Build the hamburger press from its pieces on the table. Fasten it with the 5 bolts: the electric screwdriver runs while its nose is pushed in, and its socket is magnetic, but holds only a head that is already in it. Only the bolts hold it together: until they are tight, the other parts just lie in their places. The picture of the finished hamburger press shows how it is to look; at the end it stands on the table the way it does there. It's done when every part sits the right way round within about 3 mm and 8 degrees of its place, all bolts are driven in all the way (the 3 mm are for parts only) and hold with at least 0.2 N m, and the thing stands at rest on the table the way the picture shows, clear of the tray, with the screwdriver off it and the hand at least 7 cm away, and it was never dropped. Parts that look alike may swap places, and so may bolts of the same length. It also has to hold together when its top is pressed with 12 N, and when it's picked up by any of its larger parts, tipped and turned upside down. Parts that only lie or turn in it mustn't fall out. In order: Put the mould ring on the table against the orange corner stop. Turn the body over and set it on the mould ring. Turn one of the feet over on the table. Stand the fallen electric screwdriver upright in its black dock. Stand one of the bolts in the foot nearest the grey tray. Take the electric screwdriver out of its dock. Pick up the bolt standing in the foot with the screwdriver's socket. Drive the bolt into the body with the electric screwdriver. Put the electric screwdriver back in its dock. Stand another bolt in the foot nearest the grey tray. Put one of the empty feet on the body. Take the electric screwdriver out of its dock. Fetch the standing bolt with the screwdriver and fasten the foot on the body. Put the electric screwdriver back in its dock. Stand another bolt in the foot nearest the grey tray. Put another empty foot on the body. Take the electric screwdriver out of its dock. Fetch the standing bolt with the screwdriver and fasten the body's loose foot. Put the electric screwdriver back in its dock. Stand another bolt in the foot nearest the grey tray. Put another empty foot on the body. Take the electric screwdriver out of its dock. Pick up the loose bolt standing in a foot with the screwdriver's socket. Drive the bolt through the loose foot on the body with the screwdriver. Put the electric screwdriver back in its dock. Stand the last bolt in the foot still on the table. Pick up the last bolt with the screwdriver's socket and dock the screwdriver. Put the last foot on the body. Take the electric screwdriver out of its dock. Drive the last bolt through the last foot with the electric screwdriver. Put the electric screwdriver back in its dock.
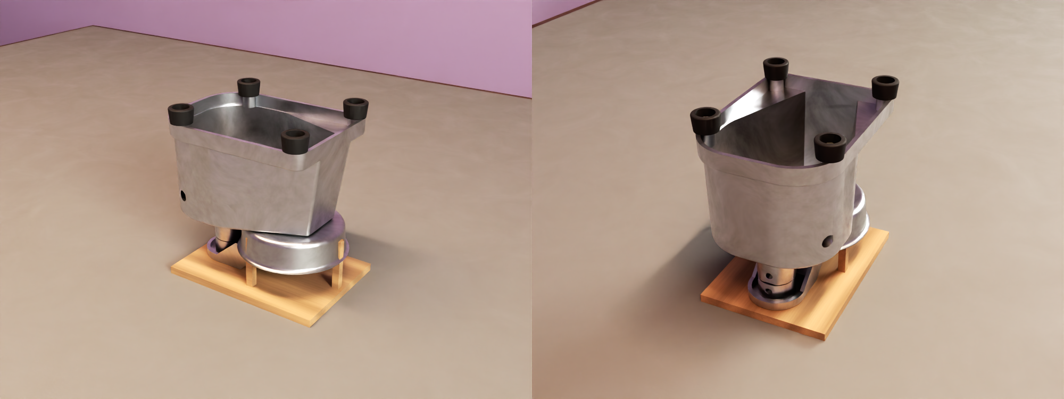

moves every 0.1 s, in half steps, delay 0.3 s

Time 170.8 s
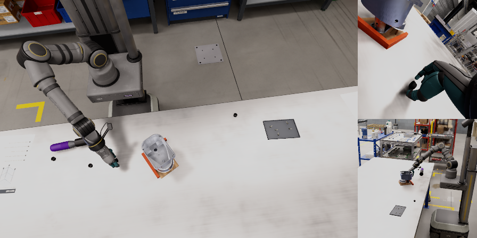C562 R421713309503600503549501413020t512517604i513562605m505537562e363628384

R503498501487500523500
R503498501487500523500
R503500501488500525500
R504500503487500525500
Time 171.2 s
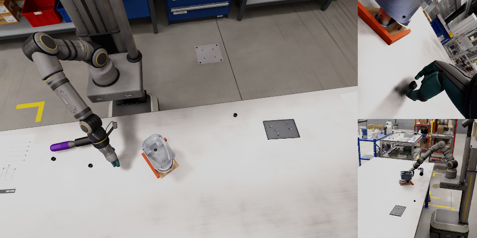C562 R422713309491599496549501413020t512517604i513562605m505537562e374621385

R504500503487500525500
R503500501486500524500
R503500501486500524500
R503502501486500524500
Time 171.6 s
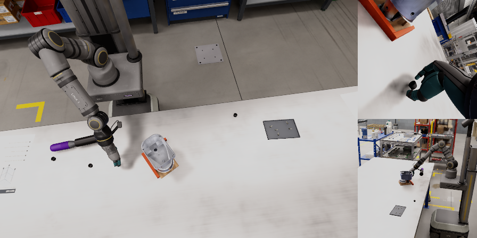C562 R422713309478597489549501413020t512517604i513562605m505537562e381618386

R504502503486500524500
R504504503487500523500
R503504501487500523500
R503504501487500523500
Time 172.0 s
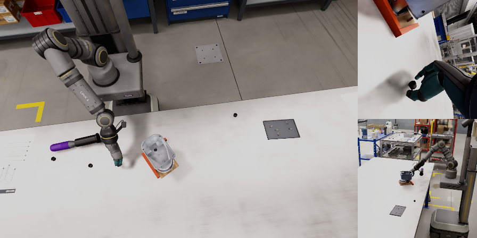C562 R422713309465592481549501413020t512517604i513562605m505537562e385618386

R503502501487500523500
R503502501486500524500
R503502501487500525500
R501504502490500519500
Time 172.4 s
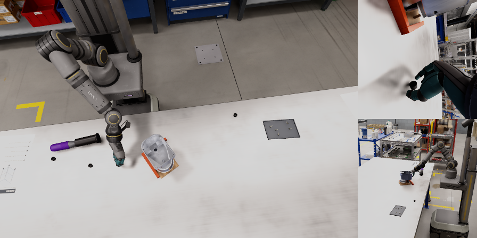C562 R422714309454585475549501413020t512517604i513562605m505537562e388619384

hold
hold
hold
R500500500
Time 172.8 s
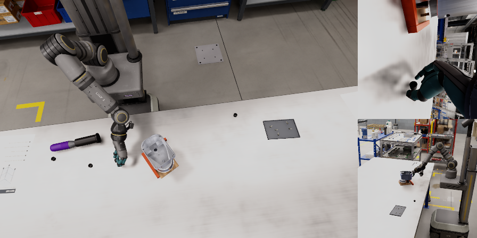C562 R422714309444577470549501413020t512517604i513562605m505537562e392620382

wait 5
R498498501
R499498503t501500500
R497496504
R497496504
hold
hold
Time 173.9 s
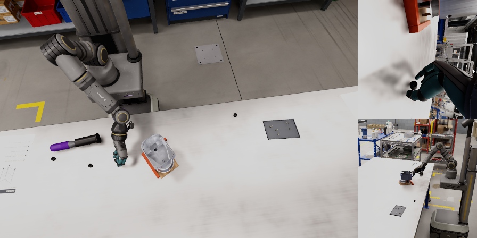C562 R422714310443577469549501413020t512517604i513562605m505537562e392620382

hold
Rt500504500i500497500
Rt500505500i500496500
hold
Rt500504500i500496500
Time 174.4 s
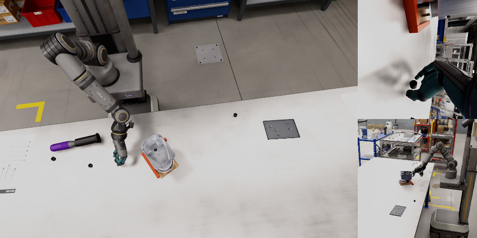C562 R422714310444577469549501413020t513517604i513562605m505537562e392620382

Rt500504500i500496500
hold
Rt500504500i500496500
Ri500496500
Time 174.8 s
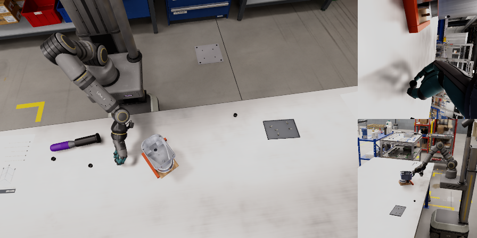C562 R422714310444577469549501413012t513522604i513558605m505537562e392620382

Rt499504500i500496500
Rt499500500i500499500
Rt500502499i500499499m500500499
Rt500503499i500497499m500500498
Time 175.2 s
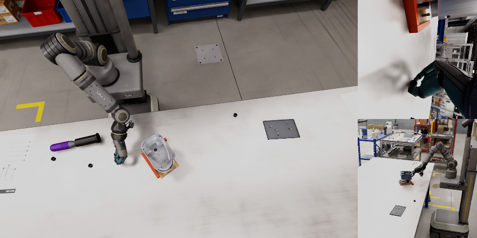C562 R422714310443577469549501413007t513525605i513554605m505537562e392620382

hold
Rm500500498
hold
hold
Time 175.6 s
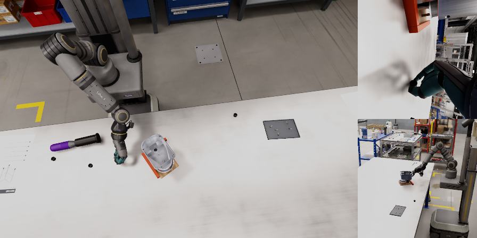C562 R422714310443577469549501413007t513526604i513553605m505537561e392620382

Rt501503500
hold
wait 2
Rt500503499
hold
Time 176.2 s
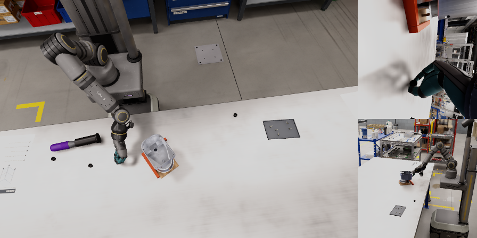C562 R422714310444577469549501413007t513526605i513553605m505537560e392620382

hold
hold
hold
hold
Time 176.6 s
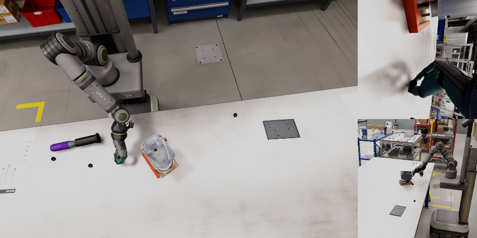C562 R422714310443577469549501413007t513526605i513553605m505537560e392620382

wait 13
R501496497
R506482490502500495500
R513468477508500489500
R518460465513500477500
R521462459519500467500
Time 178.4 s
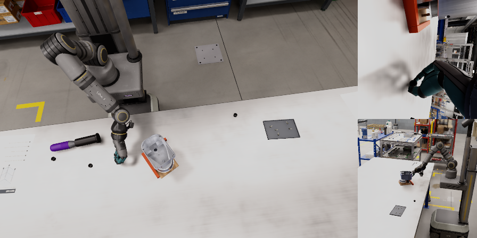C562 R422713310443577469549501413007t513526605i513553605m505537560e392620382

R520466457522500461500
R518472461523500458500
R515476465525500457500
R512480471522500456500
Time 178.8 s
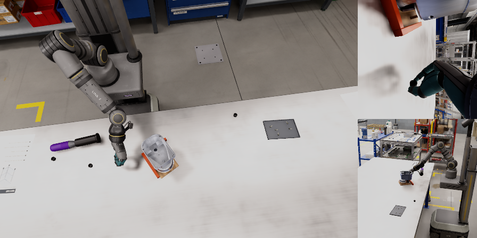C562 R425709306451583474548501413007t513526605i513553605m505537560e391619384

R509482475522500456500
R506486477522500456500
R503490480524500455500
R499492485525498457500
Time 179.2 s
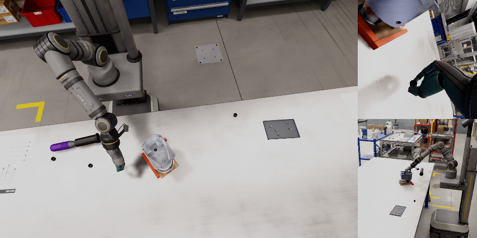C562 R428705301471595486549502413007t513526605i513553605m505537560e385620383

R496494488525498457500
R494496494523500458500
R490498499522500456500
R489500501522500456500
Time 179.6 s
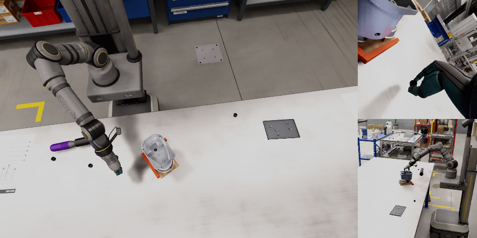C562 R430704298494600498549501413006t513526605i513553605m505537560e375626379

R485504506524500455500
R484508509525500457500
R482510512525500457500
R479512516525500457500e445586507
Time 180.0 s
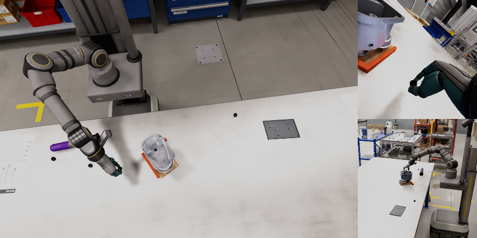C562 R429703298517598510549501413006t513526605i513553605m505537560e363637377

R476516522525500457500
R472520529523500458500
R467526536522500461500
R465532540519500467500
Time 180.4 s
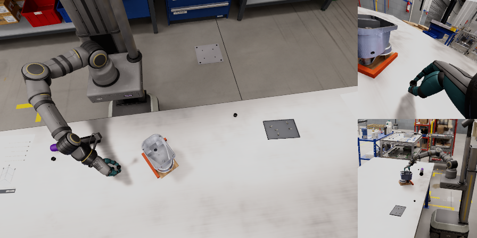C562 R427705300539589523549501413006t513526605i513553605m505537560e354649377

R467538536514500476500
R475538529509500486500
R484532518503500494500
R494522510
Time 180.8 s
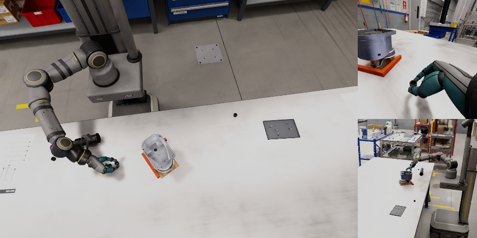C562 R423708305557575533549500413006t513526605i513553605m505537560e346662381

R499514503
R500508500
R500506500
hold
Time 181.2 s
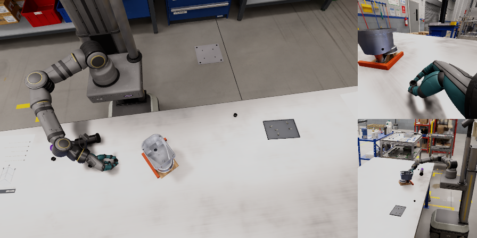C562 R420714309562570535549500413006t513526605i513553605m505537560e342667384

Rt499503499
hold
hold
hold
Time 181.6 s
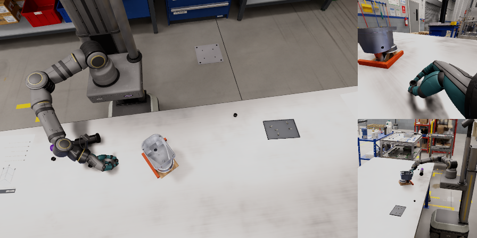C562 R420715309562570535549500413006t513526604i513553605m505537560e342667384

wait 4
Rt499502500i500498500
Rt500501500i500499500
Rt500499500i500501500
R500504500t500498500i500502500
Rt500498500i500503500
Rt500497500i500504500
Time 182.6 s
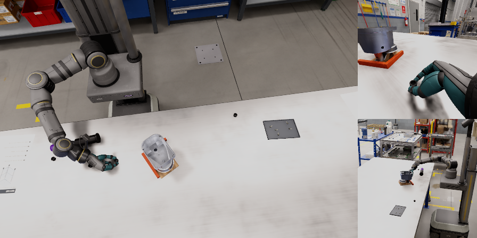C562 R420715309562570535549500413006t513526605i513553605m505537560e342667384

Rt499493500i499507500
Rt498491500i499509500m500500501
Rt498491500i499509501m500500502
Rt498492500i499509501
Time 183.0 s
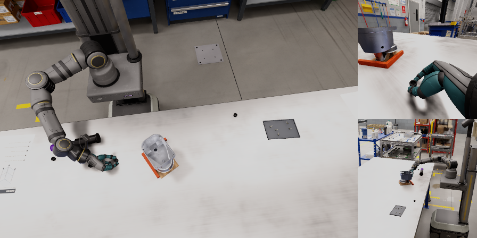C562 R420715309562570535549500413008t514525604i513554605m505537560e342668384

R500500500t498494500
R500492500m500500501
R496484497t498497500i499506500
R489478492t499502500i500499500
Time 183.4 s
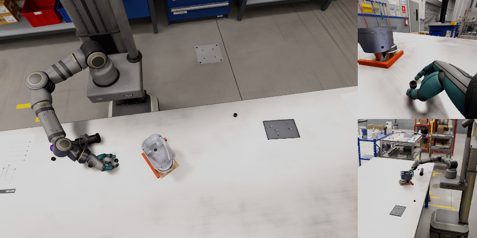C562 R420715309562570535549500413018t514518604i513560605m505537561e342668384

R480476488t501504500i501495500m500500499
R477478487m500500498
R480482488
Rt500502500i500498500m500500498
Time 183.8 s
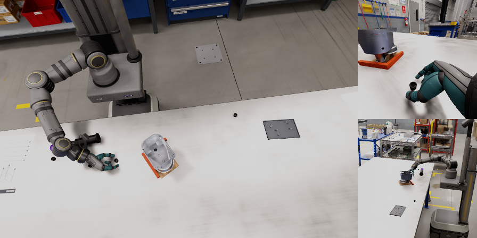C562 R419713309562570535549500413024t512514604i512565605m505537562e342667384

R494494497t500500501i499500500m500500502
hold
Rm500500502
hold
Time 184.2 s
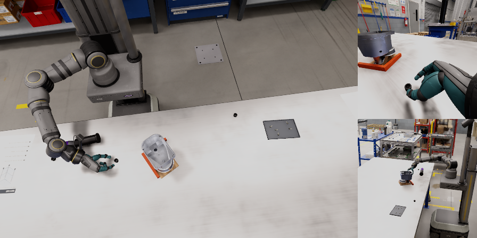C562 R416710307562570535549500413018t513518604i513560605m505537560e342666384

hold
hold
Rt500500499
hold
R500500500
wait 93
Rt500496501i501504500m500500504
Rt500488501i500515501m499507523
Rt500480501i503518501m497529539
Rt500480500i503519500m498550537
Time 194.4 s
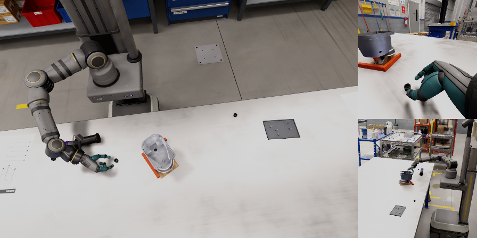C562 R416710307562570535549500413018t513518604i512561605m505537562e342666384

Rt500486499i503512499m499546521
Rt500491498i503508499
Rt500494498i502506498m500511499
hold
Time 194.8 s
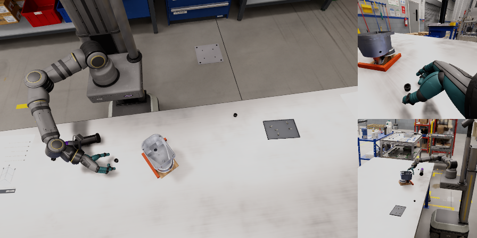C562 R416710307562570535549500413057t513500606i515579607m503560601e342666384

Rt500497499
hold
hold
hold
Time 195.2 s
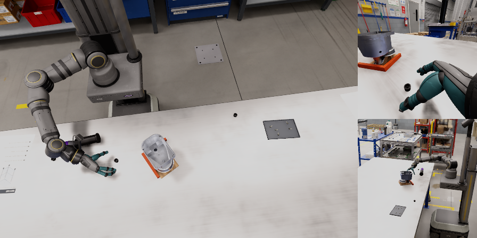C562 R416710307562570535549500413081t513491604i517586605m503589605e342666384

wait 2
R500498500
R494482497
R484462495497504504500t500507501i500499500m500497500e495482507
R462446484493510513500t500510501i500494500m500491500
R441442475489518522500t500509501i500491500m500488500
R427450469487522530500t500507500m500494500
R418460467485526535500t500504500i501499499m500495500
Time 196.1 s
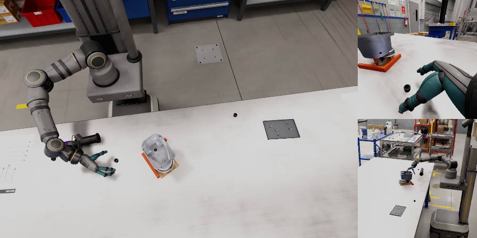C562 R415708307562571535549500413081t513491603i517585605m503589605e342665384

R417470468486526537500t500505500i500501500m500498500
R416478466486526537500t500501500i501500500
R418482467489524533500i500499500
R423484467489522531500e513454511
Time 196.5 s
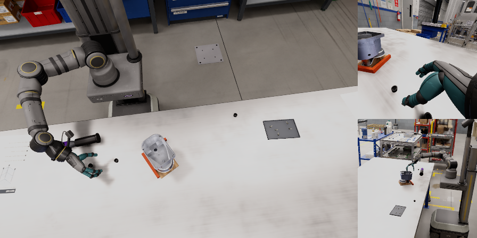C562 R405700302554580524539500408064t513501604i517577605m503579605e341654388

R432486471493518524500
R444490476494514519500
R462494484
R480496493499504507500
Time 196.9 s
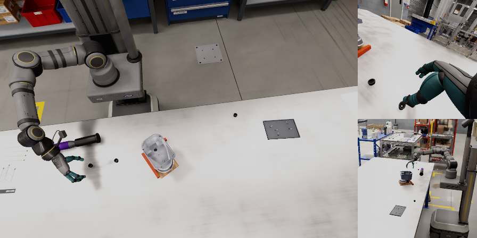C562 R391697297540591512526500404062t513503604i518577605m503577605e343644391

hold
hold
hold
hold
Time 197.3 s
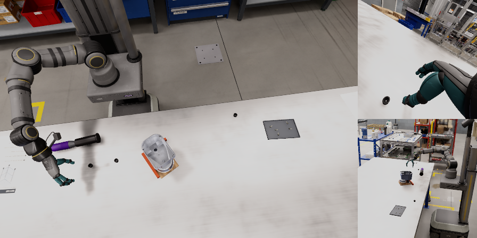C562 R383696293533594507520500402062t513503604i518576605m503577605e344642392

hold
B494496500
B484488500
B471479500
B461471500
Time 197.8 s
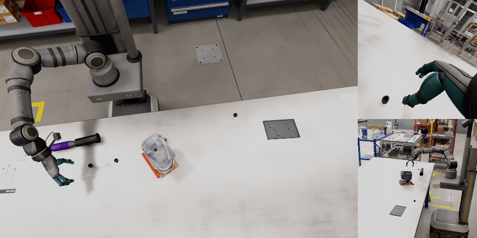C562 R383696294533594507520501402062t513503604i518576605m503577605e344641392

B453465501
B449462501
B449462501
B454466500
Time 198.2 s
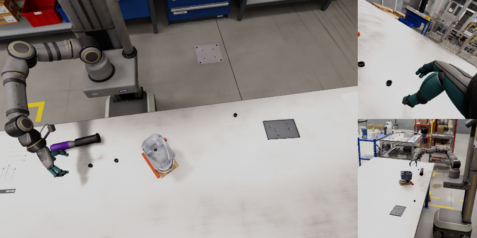C562 R373696304532594507520501402062t513503604i518576605m503577605e336641401

B461472500
B472480500
B485489500
hold
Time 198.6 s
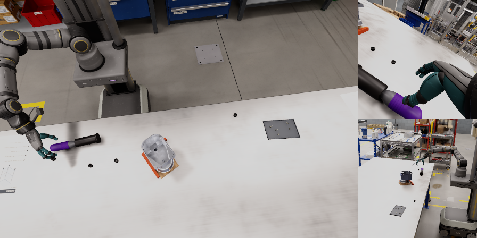C562 R357696322533594507520500402062t513503604i518576605m503577605e320641418

hold
hold
hold
hold
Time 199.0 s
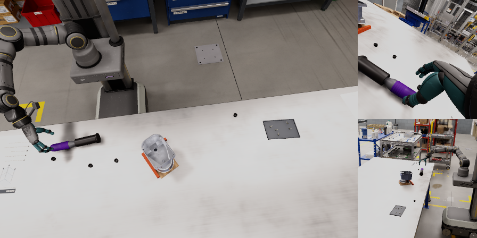C562 R352696327533594507520501402062t513503604i518576605m503577605e313641425

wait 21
R500492500
R500480500
R499490498
R497516499500498500500
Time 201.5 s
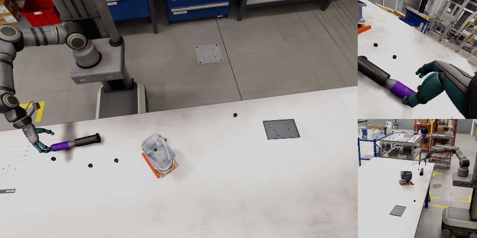C562 R353696327533594507520501402062t513503604i518576605m503577605e313641425

R499538498
R499544498
R501532497
hold
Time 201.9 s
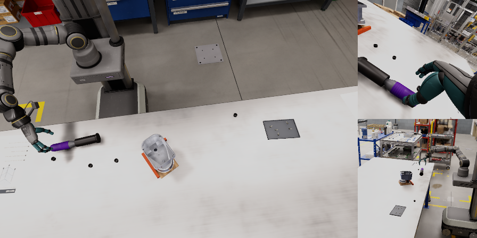C562 R352695327533594508521501402062t513503604i518576605m503577605e314641425

R500506500
hold
hold
hold
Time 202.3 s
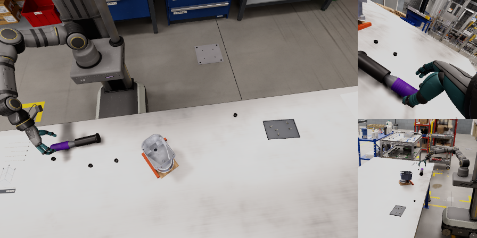C562 R352701327533594508521501402062t513503604i518576605m503577605e313643424

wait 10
R500502500
R503508501
R504516500
R509526500
R512534501
R515540503
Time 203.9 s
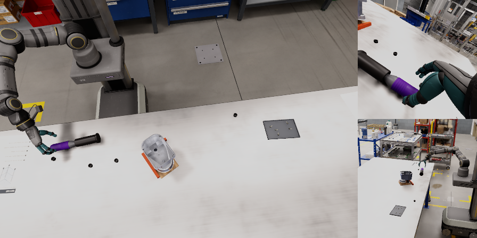C562 R352701327533594508521501402062t513503604i518576605m503577605e313643424

R515542503
R515540503
R515536503
R510528501
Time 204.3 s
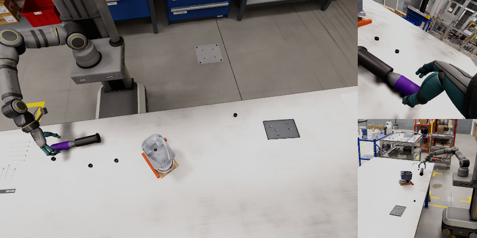C562 R354706327533594508521501402062t513503604i518576605m503577605e313645423

R507522501
hold
hold
hold
